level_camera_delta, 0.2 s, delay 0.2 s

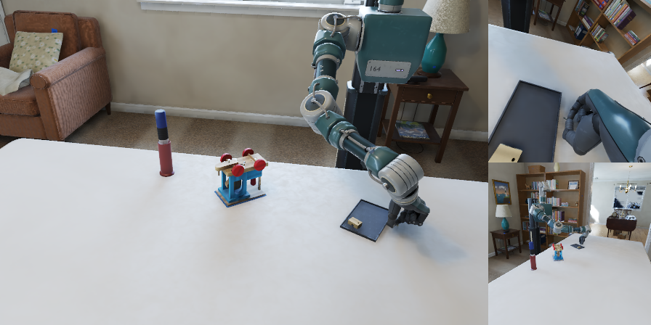R 406 656 784, -11 99 -1, 82 10 56, 0, tips 18 40 106, 19 53 108, 7 44 69, -10 41 62, -21 40 56. Base. Camera 662, 1 51 86, 100 -1 0

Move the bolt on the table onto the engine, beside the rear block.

R496489502499502499500t500500500i500499499m500500501r500500500l500500500
